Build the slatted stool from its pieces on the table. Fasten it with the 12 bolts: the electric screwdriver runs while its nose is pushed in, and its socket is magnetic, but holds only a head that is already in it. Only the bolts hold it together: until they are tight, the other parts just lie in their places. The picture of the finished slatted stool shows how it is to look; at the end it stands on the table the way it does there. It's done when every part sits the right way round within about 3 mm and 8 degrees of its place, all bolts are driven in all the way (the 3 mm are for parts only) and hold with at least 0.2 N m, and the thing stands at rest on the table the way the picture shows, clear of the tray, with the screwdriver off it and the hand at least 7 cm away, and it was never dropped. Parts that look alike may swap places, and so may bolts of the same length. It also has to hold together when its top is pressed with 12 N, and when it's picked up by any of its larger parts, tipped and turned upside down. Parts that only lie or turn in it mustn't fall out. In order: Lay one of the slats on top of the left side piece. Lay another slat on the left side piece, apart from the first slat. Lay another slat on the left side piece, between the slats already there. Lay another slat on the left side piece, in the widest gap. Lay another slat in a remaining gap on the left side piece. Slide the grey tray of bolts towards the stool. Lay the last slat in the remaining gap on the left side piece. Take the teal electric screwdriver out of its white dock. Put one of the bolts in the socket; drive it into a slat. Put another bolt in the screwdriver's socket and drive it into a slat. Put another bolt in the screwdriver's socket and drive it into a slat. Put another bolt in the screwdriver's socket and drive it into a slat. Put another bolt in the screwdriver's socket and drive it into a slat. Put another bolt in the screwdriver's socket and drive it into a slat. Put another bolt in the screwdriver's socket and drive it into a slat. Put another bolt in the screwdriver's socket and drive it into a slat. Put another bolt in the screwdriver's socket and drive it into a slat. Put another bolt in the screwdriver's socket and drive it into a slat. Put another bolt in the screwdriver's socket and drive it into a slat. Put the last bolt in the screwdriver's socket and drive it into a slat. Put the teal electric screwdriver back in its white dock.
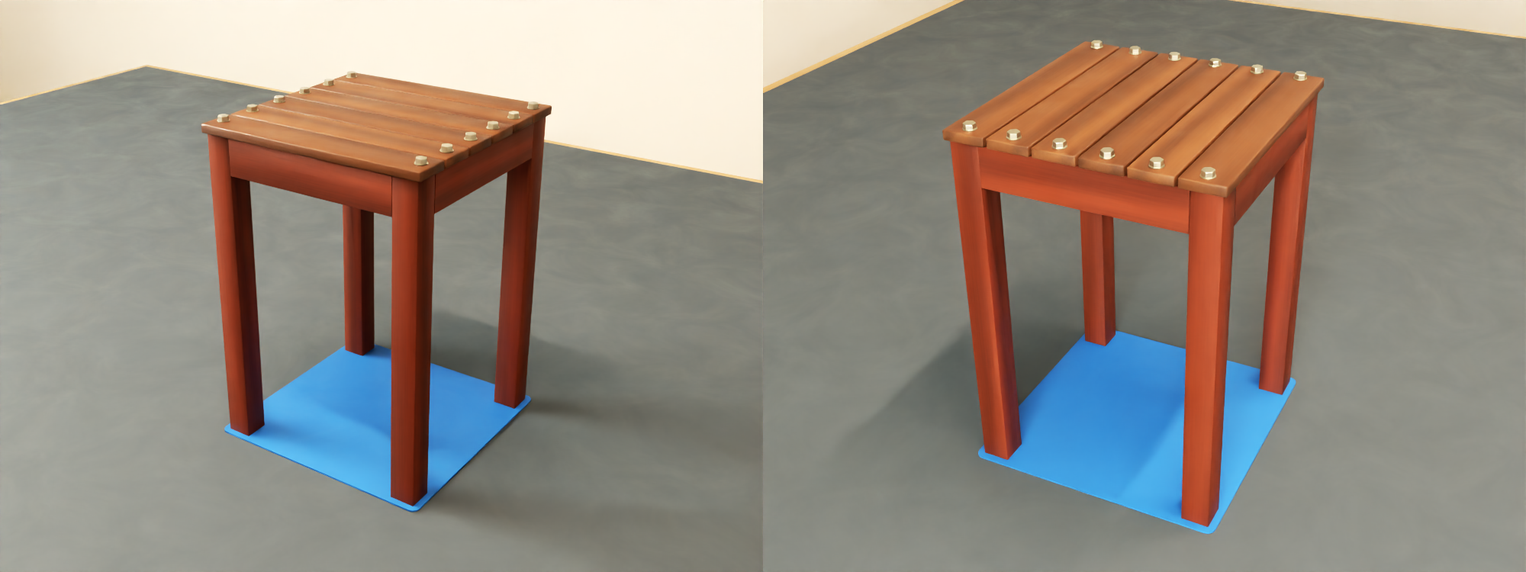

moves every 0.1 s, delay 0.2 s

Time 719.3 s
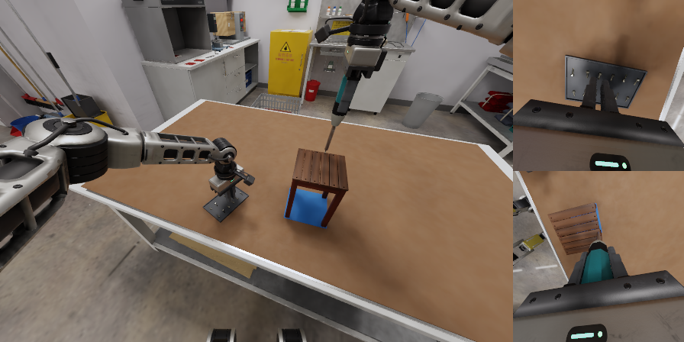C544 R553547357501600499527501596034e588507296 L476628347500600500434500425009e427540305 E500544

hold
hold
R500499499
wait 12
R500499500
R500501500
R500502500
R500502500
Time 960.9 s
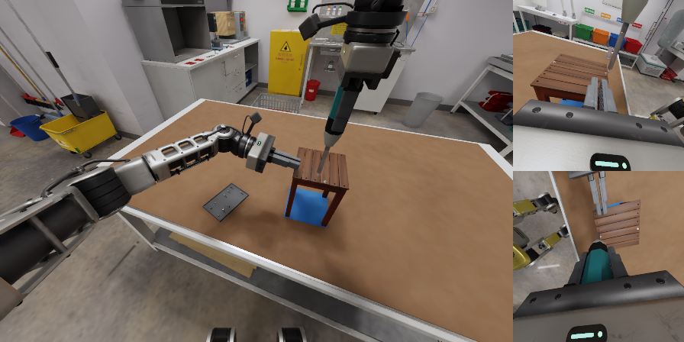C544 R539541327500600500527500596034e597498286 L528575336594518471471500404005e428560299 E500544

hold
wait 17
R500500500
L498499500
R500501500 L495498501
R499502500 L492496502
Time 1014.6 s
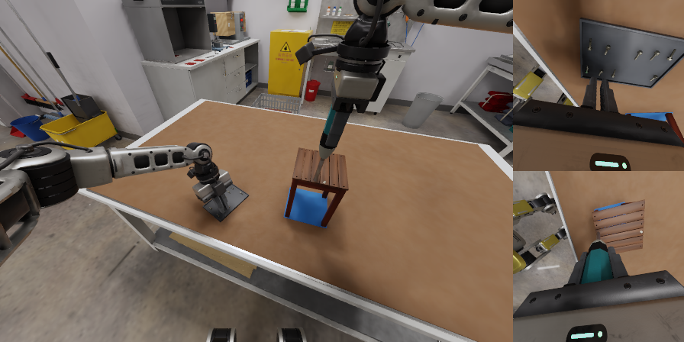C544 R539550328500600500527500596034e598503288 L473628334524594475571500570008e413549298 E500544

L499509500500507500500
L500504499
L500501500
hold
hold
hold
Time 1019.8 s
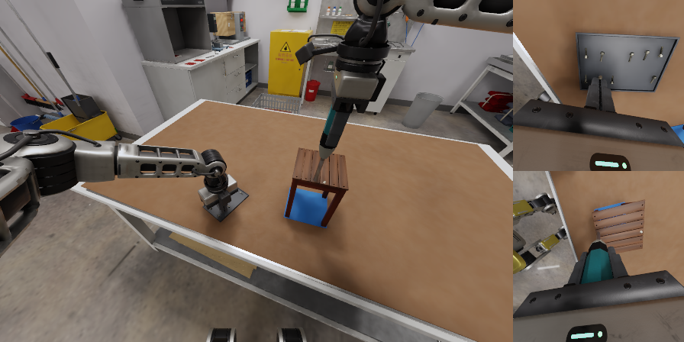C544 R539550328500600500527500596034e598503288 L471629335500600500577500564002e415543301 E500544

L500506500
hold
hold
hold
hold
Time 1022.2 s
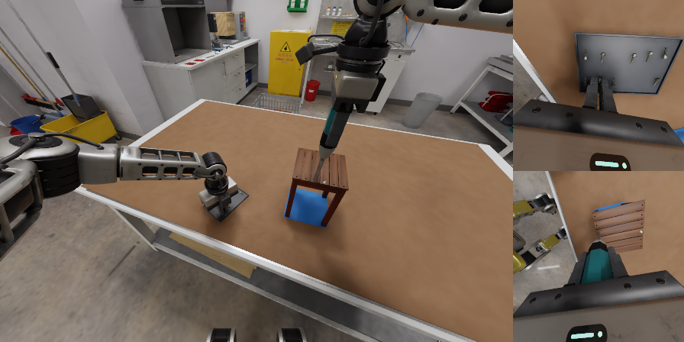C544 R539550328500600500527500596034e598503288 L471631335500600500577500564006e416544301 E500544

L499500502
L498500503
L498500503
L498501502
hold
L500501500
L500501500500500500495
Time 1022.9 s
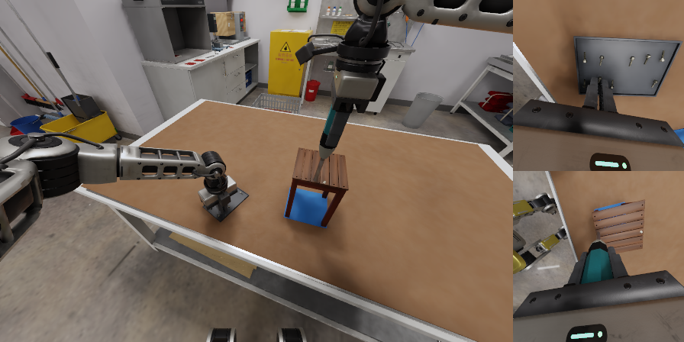C544 R539550328500600500527500596034e598503288 L470631336500600500577500564005e416544301 E500544

hold
hold
hold
hold
hold
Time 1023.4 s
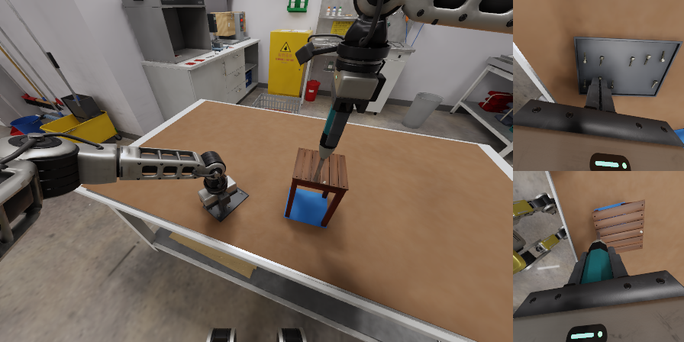C544 R539550328500600500527500596034e598503288 L470631336500600500577500564002e416544301 E500544

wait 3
L500499500
L500496500
L500491500
L500487500
L500485501
L500484501
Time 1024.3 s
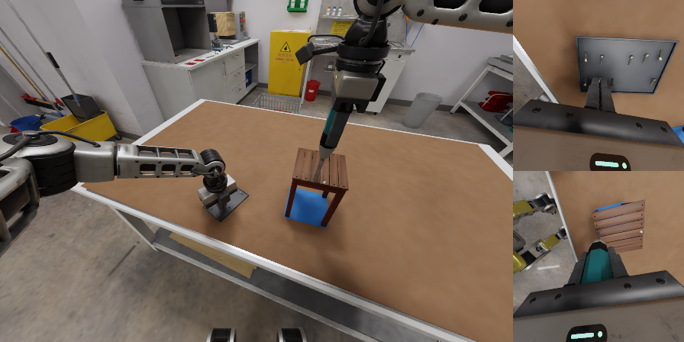C544 R539550328500600500527500596034e598503288 L470628336500600500577500564002e415543301 E500544

L500486500
L501489500500503500500
L501494501500517500500
L500499501499532500500
L500501500500539500500
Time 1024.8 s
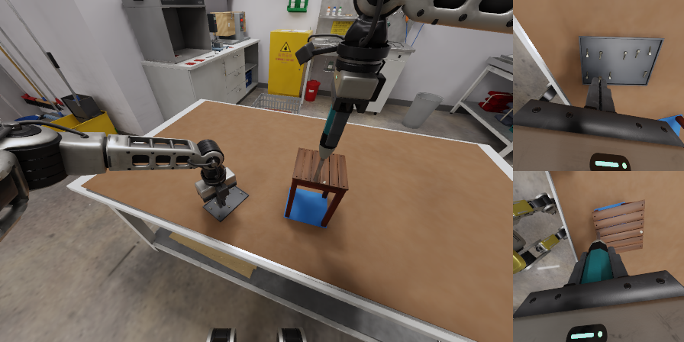C544 R539550328500600500527500596034e598503288 L470621336500600500583500555002e413539301 E500544

L500501500500540500500
L500500500500540500500
L500500500500540500500
L500500500500541500500
L500500500500541500500
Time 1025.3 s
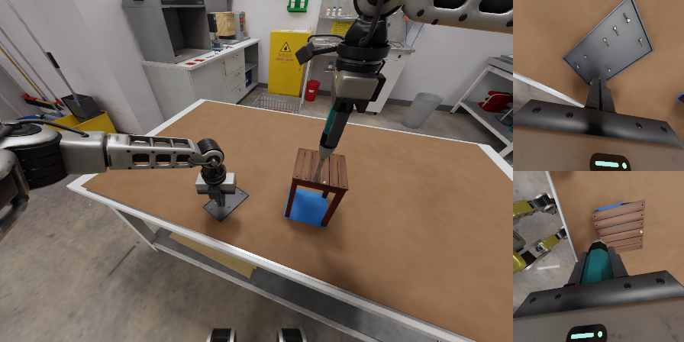C544 R539550328500600500527500596034e598503288 L470621336500600500599500485002e414539301 E500544

L500500500500540500500
L500500500500538500500
L502498501501525498500
L505496501501511496500
L510492502502506493500
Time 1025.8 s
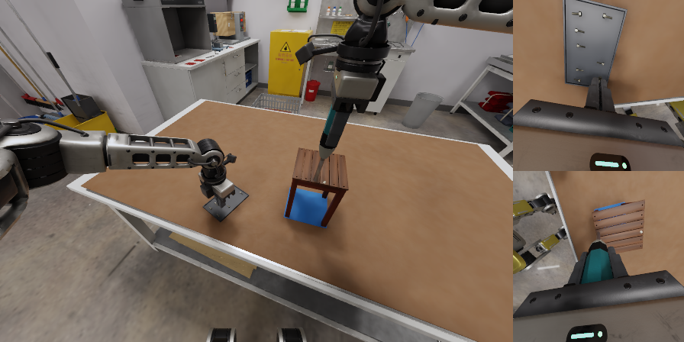C544 R539550328500600500527500596034e598503288 L471621336502600500568499426002e413539301 E500544

L514490502502506490500
L517487502503508487500
L520485502503509485500
L521484502503509484500
L521484502503509484500e491501495
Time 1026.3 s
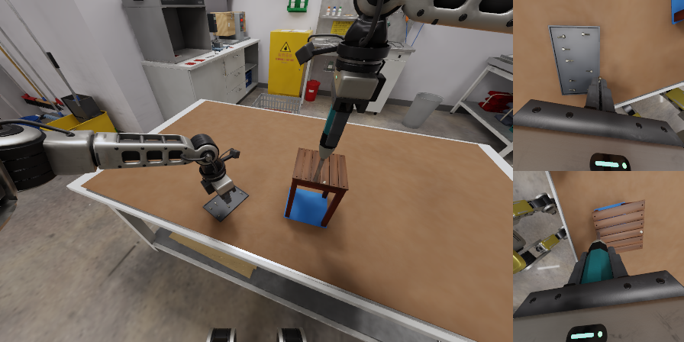C544 R539550328500600500527500596034e598503288 L478615337521598503557490418002e409539298 E500544

L521483502504510484500
L521482502504510484500
L520483501503509484500
L519483502503509484500
L519483502504509484500
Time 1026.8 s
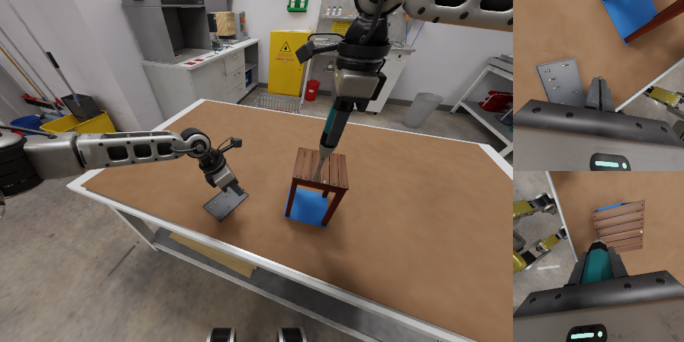C544 R539549328500600500527500596034e598502288 L489605338549587503537482409002e405541296 E500544

L519482501504509485500
L520481501504510485500
L520481502504510484500
L520481502503509484500
L519481501503509484500
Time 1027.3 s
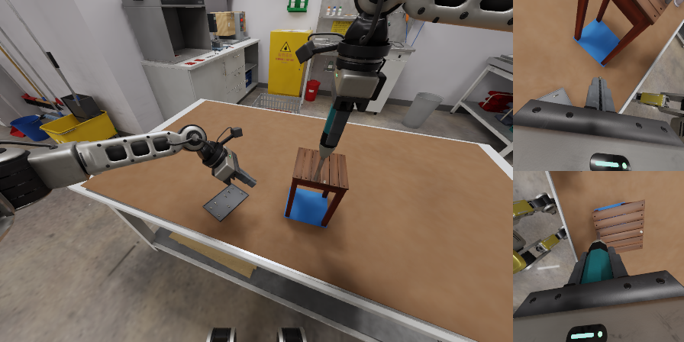C544 R539549328500600500527500596034e598502288 L500595338572569498515481403002e405548294 E500544

L519481500504510484500
L518481500504510484500
L518480501504509484500
L519480500503509484500
L519480499503510485500
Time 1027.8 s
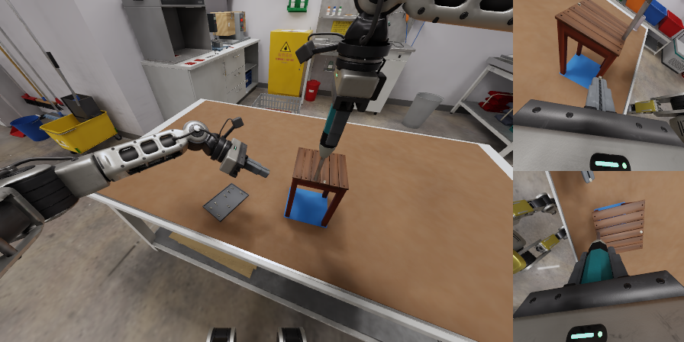C544 R539549328500600500527500596034e598502288 L510584339588546487493487401002e411556294 E500544

L518481499504510485500
L519484499503508486500
L521488498503507488500
L522495496502506491500
L521502495501504494500
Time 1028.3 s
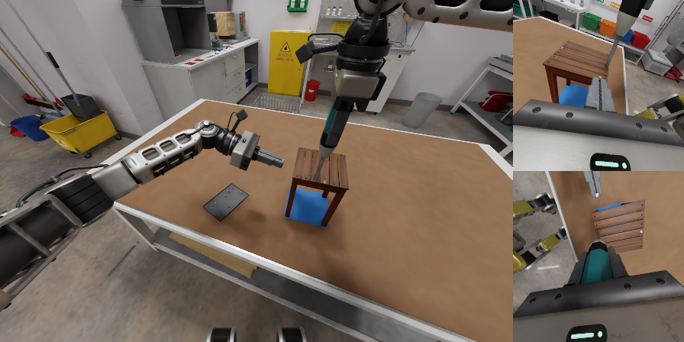C544 R539549328500600500527500596034e598502288 L520575338594523474474497403002e422563297 E500544

L518507496
L513509497500500499500
L507508498
L503506500
L501504501
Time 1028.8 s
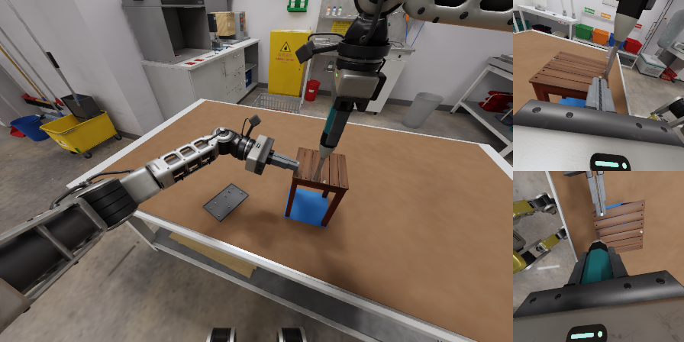C544 R539549328500600500527500596034e598502288 L528578336594518471471499404002e430566297 E500544

L500504500
L500503500
L500503501
hold
hold
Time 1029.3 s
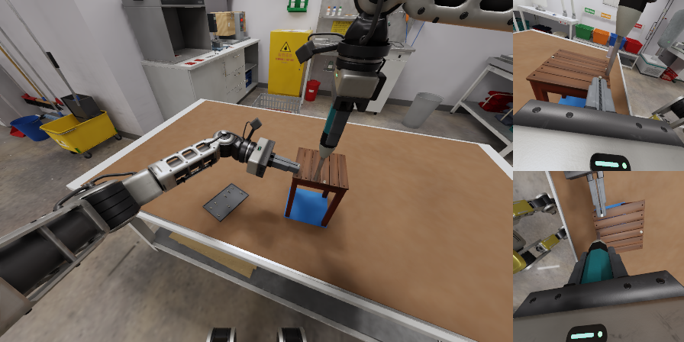C544 R539549328500600500527500596034e598502288 L529579336594517471471500404002e430567297 E500544

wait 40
R500502500
R500501500
R500500500
R500498501
R500496500
R499492500
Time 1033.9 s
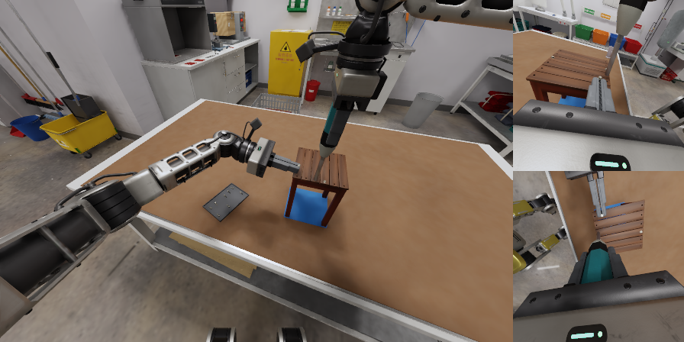C544 R539549328500600500527500596034e598502288 L529579336594517471471500404002e431567297 E500544

R497485502
R494482505
R489482509
R484485512500500499500
R481491514
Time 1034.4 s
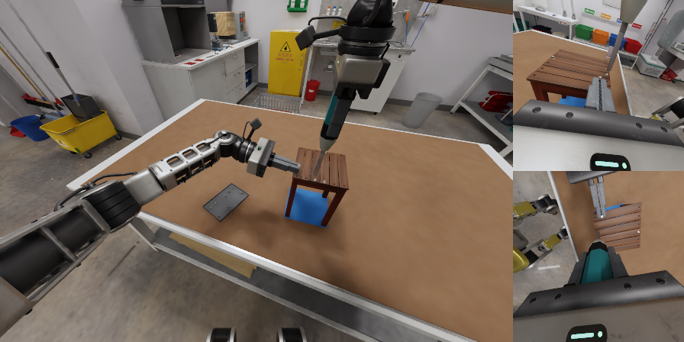C544 R536542330499600500527500596034e595499289 L529579336594517471471500404002e430567297 E500544

R482497514
R488500510
R494501506
R498502503
R499503501
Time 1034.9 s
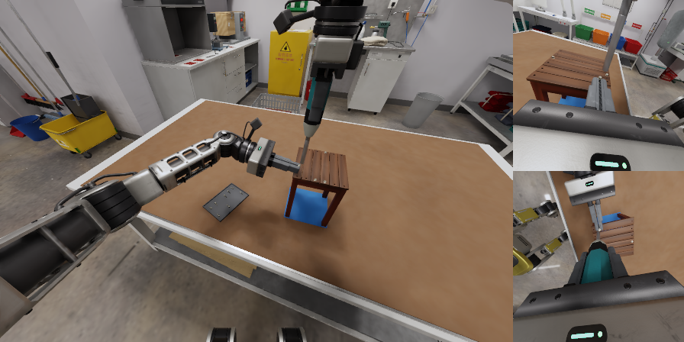C544 R529540335500600500527500596034e586498294 L529579336594517471471500404002e431567297 E500544

R500502500 L499502500
hold
R501500500
hold
hold
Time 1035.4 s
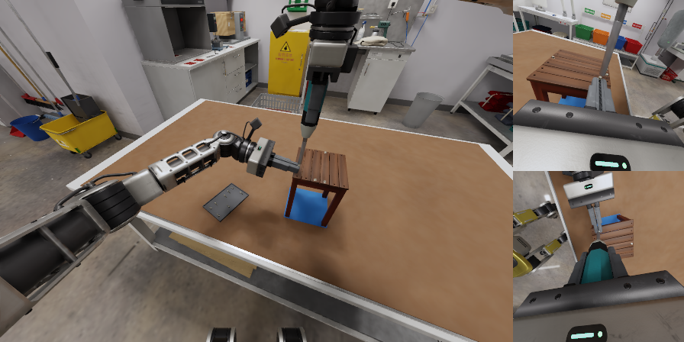C544 R528542336500600500527500596034e586499294 L529579336594517471471500404002e430567297 E500544

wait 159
R500500501
hold
hold
hold
hold
hold
hold
hold
hold
hold
hold
hold
hold
hold
hold
R500501500
R500503500
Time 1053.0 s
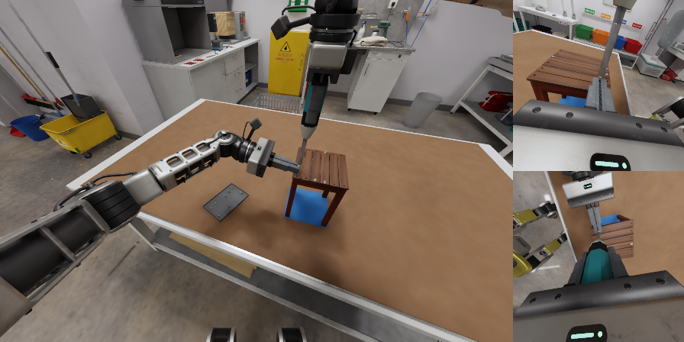C544 R529542336500600500527500596034e586499294 L529579336594517471471500404002e430567297 E500544

R500505500
R500506500
R500507500
hold
R500504500
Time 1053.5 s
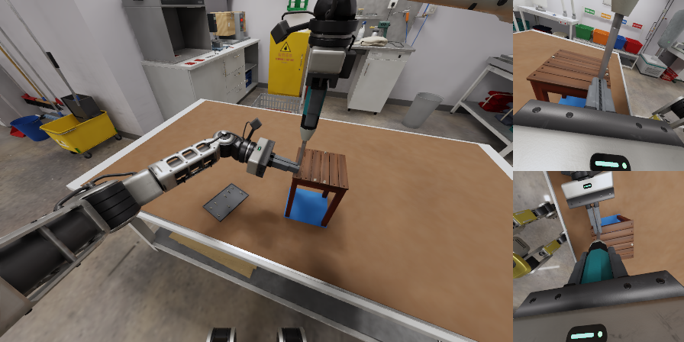C544 R528544336500600500527500596034e586500294 L529579336594517471471500404002e430567297 E500544

hold
hold
hold
R500502500
R500500500
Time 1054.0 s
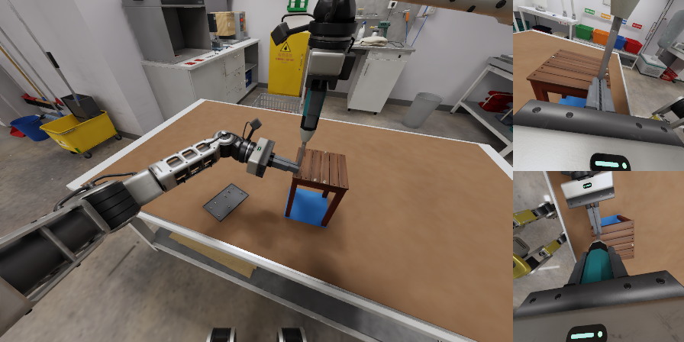C544 R529544336500600500527500596034e586500294 L529579336594517471471500404001e430567297 E500544

R500499500
hold
hold
hold
hold
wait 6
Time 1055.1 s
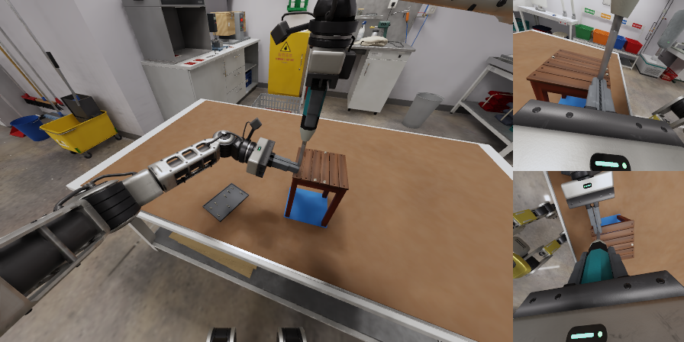C544 R528544336500600500527500596034e586500294 L529579336594517471471500404001e430567297 E500544

hold
hold
hold
hold
hold
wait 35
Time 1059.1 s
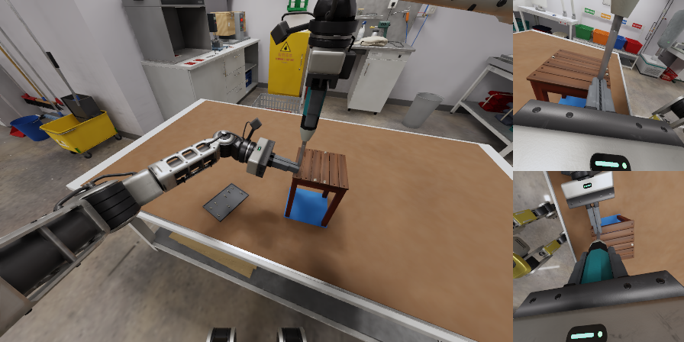C544 R528544336500600500527500596034e586500294 L529579336594517471471500404001e430567297 E500544

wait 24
L500503501500500500514
L500503501500500500507
R500500500
L500503500
L500503500500500501497
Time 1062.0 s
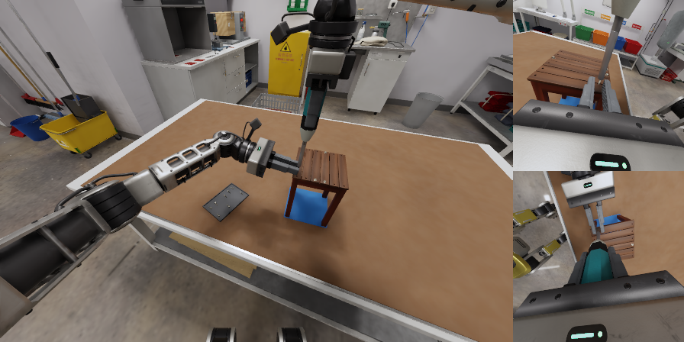C544 R529544336500600500527500596034e586500294 L529579336594516471471500404007e431567297 E500544

hold
R499498499
R499497499 L500503500500500501506
R500494499
R500491500
